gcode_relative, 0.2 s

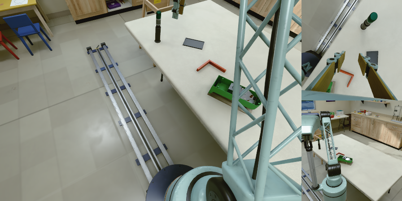R 905 96 279, -1 0 -100, 87 -50 -1, 51. Base. Head 2 57. Camera 50 213 664, 55 2 -84, 4 -100 0

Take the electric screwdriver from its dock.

G91 G1 X34.9 Y27.0 Z3.7 A-0.5 B0.0 C0.3 S51.5
